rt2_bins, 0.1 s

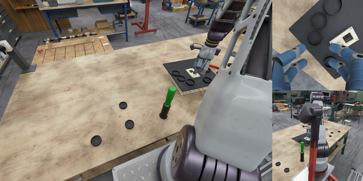R 669 -376 193, 0 0 -100, 75 -67 0, 47, tips 19 -32 146, 18 32 146, -18 32 146, -18 -32 146. Base. Head -21 48. Camera 287 162 614, 63 -24 -74, -36 -93 0

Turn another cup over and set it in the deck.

0 128 128 128 128 128 128 159 128 128 128 128 128 128 128 128 128 128 128 128 128 113 128 128 128
